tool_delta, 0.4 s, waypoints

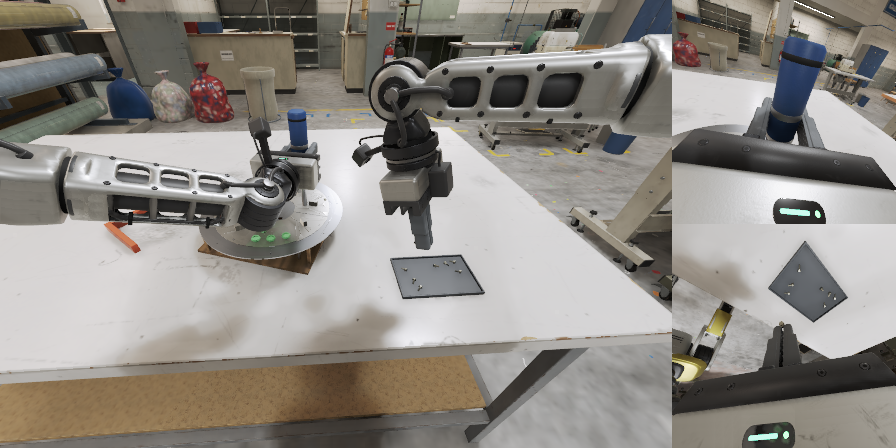R 132 264 300, 28 95 -17, 53 0 85, 2. L -67 212 520, 20 0 98, 98 0 -20, 34. Base. Head -4 38. Camera 391, 0 62 79, 100 0 0

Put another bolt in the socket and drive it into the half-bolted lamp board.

R515481453493501476499 L501501501500499500466
